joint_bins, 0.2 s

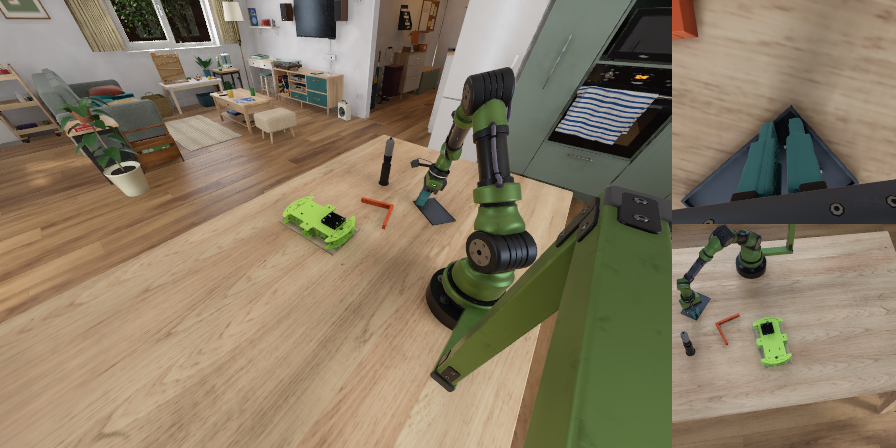R joints 37 37 -23 106 24 53 57, 279 -321 19, 18 10 -98, 43 -90 -1, 12. Camera 37 439 553, 50 -54 -67, -73 -68 0

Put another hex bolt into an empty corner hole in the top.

128 128 128 128 128 128 128 0
